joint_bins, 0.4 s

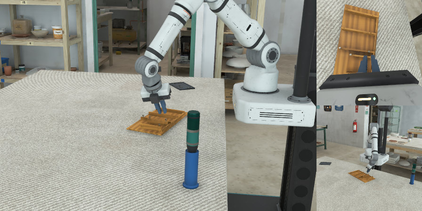R joints -33 44 101 -15 62 138, 468 208 838, -22 -42 -88, -97 11 19, 11. Torso joints 480. Base. Camera 301 1738 1335, 11 -95 -30, -99 -12 1

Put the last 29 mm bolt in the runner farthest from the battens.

164 115 157 126 111 34 25 128 128 128 128
